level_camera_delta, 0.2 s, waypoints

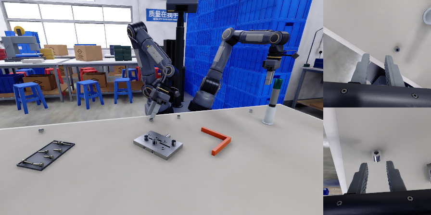R -49 329 762, -42 88 -23, 48 0 -88, 30. L 590 197 905, 0 100 -1, -73 -1 -69, 25. Base. Camera 369, 0 36 93, 100 0 0

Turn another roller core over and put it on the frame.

R497501499516500471500 L500500500500500500500
